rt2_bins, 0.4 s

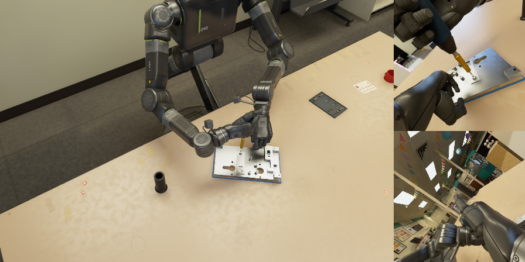R 515 -124 234, -52 84 14, 85 51 8, 0, tips 67 94 79, 22 46 83, 5 40 79, -12 36 75, -29 46 77. L 547 -105 37, 2 -9 -100, -86 51 -6, 6, tips 18 -32 107, 18 -61 108, 7 -44 74, -10 -40 66, -22 -39 60. Base. Camera 1072 -720 1057, -54 35 -77, 54 84 0

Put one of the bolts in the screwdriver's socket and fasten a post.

0 128 128 126 128 128 128 255 128 128 128 128 128 128 128 128 128 128 128 128 128 128 128 128 128 128 128 128 128 240 128 128 128 128 128 128 128 128 128 128 128 128 128 128 128 128 128 128
